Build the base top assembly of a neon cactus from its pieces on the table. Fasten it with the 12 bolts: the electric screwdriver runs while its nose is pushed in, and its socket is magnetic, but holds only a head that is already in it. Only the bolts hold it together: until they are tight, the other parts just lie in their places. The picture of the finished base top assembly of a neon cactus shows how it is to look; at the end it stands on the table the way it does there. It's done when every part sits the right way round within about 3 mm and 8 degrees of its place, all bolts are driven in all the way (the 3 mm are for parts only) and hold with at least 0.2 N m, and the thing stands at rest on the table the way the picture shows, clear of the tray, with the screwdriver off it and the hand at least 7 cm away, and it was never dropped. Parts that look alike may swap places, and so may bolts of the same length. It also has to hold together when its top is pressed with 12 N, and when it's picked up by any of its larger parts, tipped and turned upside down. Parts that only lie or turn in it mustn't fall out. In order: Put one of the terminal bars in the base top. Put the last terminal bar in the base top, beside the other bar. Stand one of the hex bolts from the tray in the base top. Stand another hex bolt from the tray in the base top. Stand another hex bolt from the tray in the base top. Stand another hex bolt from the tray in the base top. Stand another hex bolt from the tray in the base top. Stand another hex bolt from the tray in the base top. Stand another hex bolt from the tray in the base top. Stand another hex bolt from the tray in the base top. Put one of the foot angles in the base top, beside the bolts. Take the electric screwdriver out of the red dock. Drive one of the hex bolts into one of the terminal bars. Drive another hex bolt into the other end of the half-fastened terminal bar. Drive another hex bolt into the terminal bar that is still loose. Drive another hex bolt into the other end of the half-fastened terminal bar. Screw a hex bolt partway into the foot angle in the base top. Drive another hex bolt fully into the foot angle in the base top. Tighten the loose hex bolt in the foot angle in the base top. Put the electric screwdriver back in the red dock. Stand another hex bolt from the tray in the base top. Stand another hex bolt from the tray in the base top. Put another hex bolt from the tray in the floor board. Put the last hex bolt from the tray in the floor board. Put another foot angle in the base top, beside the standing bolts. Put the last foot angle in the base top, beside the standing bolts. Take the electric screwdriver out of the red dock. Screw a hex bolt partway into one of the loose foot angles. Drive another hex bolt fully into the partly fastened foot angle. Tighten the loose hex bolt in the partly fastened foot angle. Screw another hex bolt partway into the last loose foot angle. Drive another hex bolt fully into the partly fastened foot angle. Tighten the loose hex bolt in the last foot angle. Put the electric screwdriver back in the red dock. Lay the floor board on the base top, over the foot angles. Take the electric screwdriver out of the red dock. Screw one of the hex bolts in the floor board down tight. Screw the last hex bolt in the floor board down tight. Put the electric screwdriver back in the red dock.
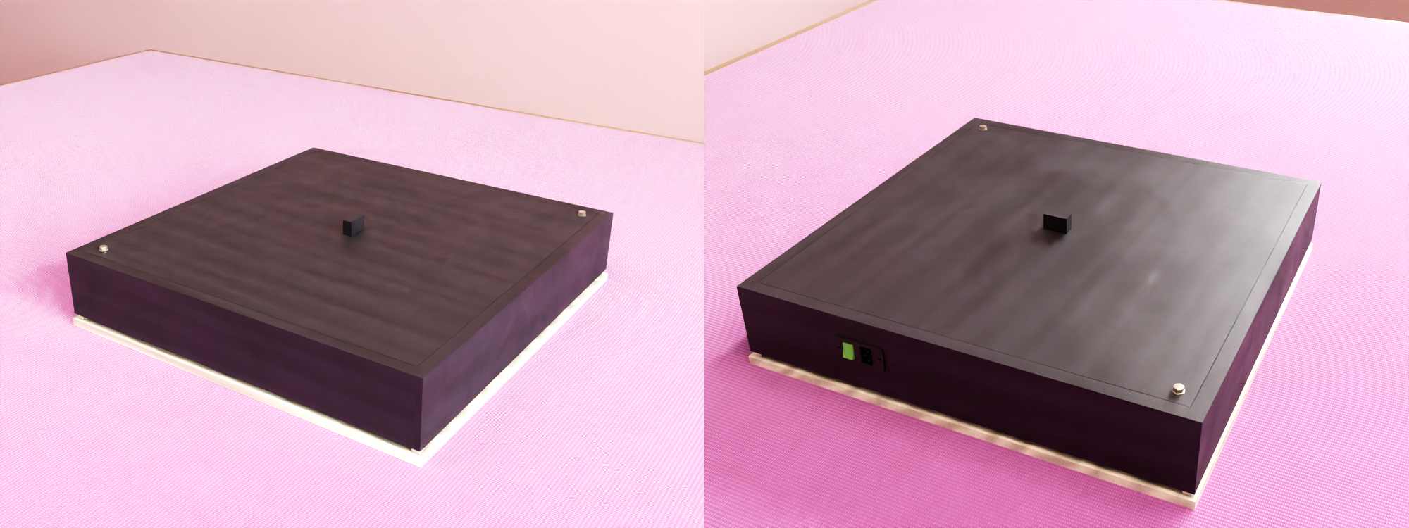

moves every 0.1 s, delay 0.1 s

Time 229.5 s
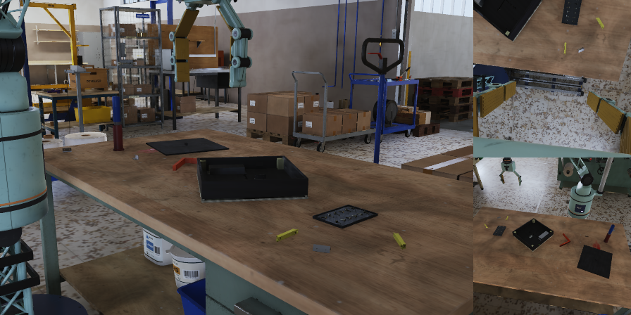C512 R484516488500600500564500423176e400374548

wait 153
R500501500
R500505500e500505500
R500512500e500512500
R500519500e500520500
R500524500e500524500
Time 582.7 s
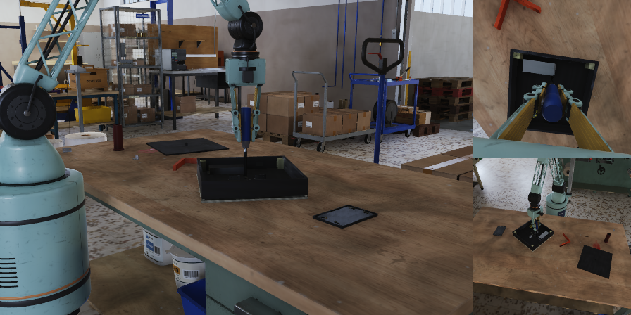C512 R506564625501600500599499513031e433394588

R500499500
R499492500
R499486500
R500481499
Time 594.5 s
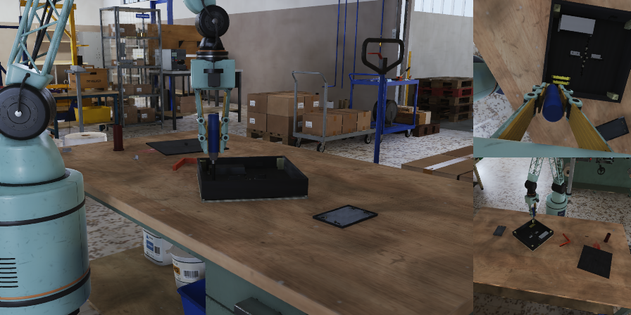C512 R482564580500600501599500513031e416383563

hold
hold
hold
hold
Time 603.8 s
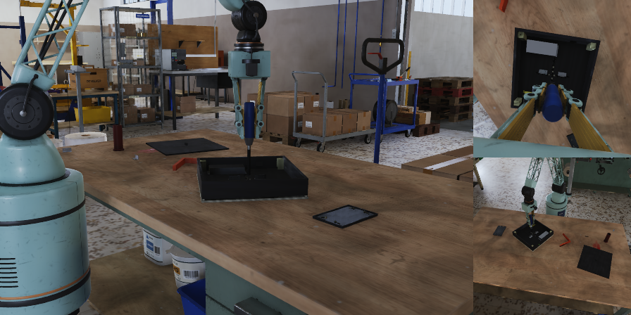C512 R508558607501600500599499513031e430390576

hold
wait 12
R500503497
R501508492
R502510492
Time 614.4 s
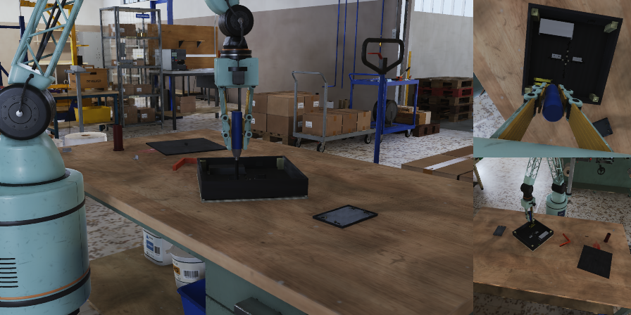C512 R499563588501600500599499513031e426388568

hold
R500503499
hold
R500503500
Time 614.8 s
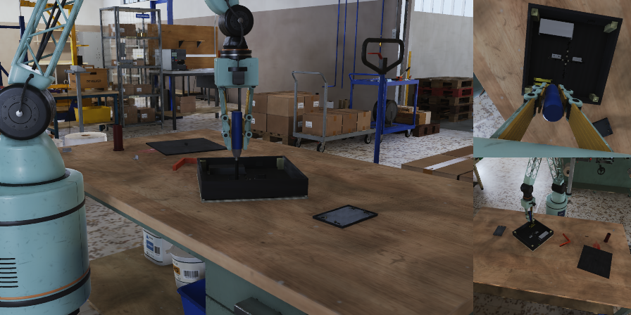C512 R499564588501600501599499513031e426388568

hold
hold
R500503500
hold
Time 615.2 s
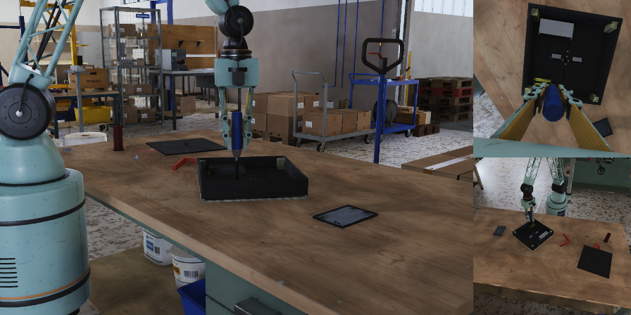C512 R499564588501600501599499513031e426388568

hold
hold
hold
hold
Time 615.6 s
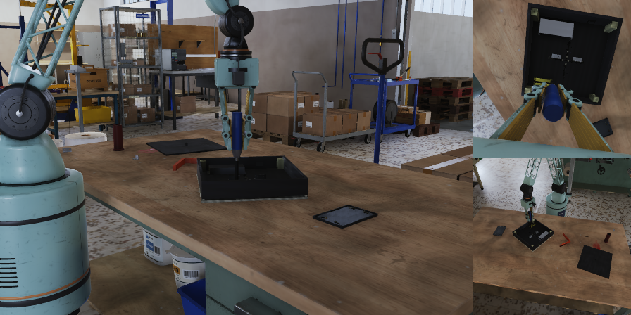C512 R499564588501600501599499513031e426388568

R500503499
hold
R501503500
hold
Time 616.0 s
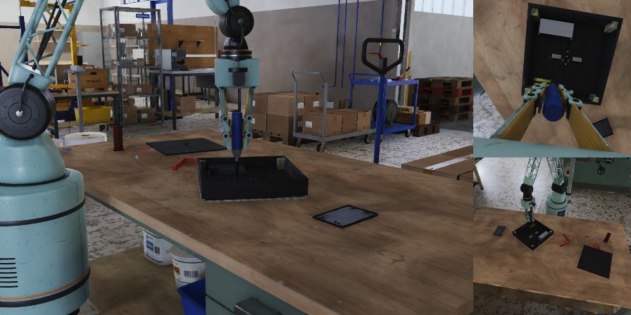C512 R499564588501600501599499513031e426388568

hold
R500504500
hold
R500503499
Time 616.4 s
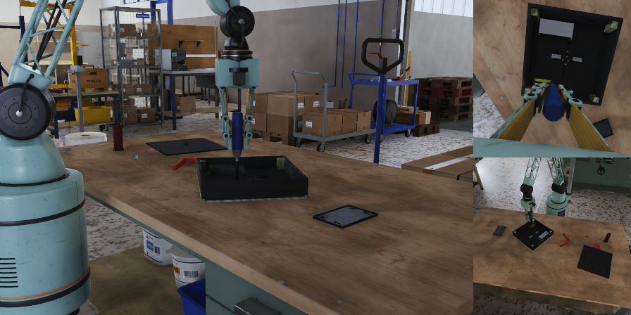C512 R499564588500600501599500513031e427388568

hold
hold
hold
hold
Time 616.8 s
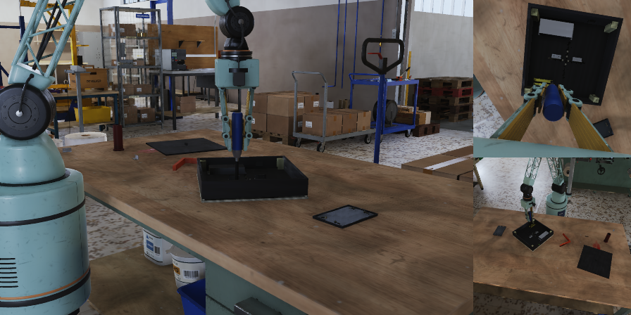C512 R499564588500600501599500513031e427388568

hold
R499503500
hold
hold
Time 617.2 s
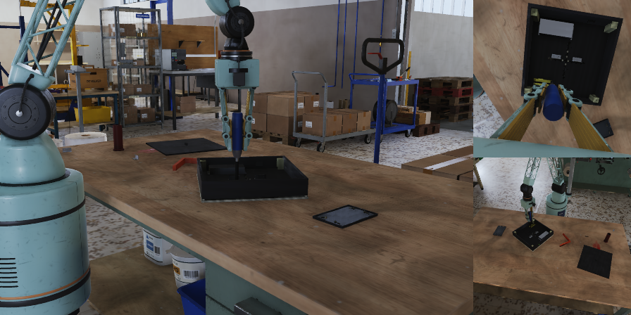C512 R499564588501600501599499512031e426388568

R500503499
hold
R500503499
hold
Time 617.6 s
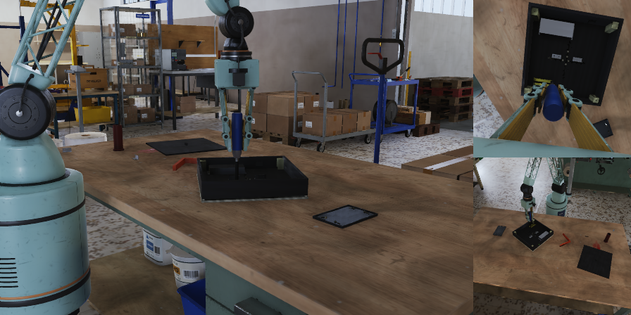C512 R499564588501600501599499513031e427388568

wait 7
R499501500
R499499500
R499499500
R500500499
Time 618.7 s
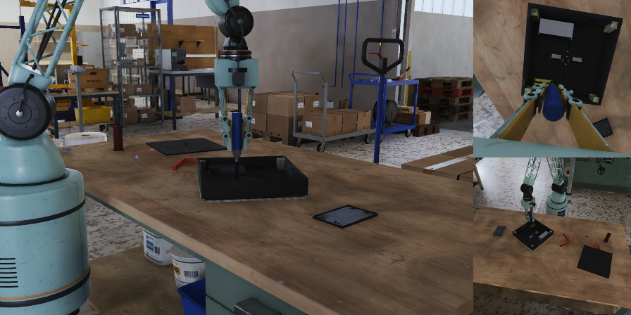C512 R499564588501600501599499513031e426388568

hold
hold
hold
hold
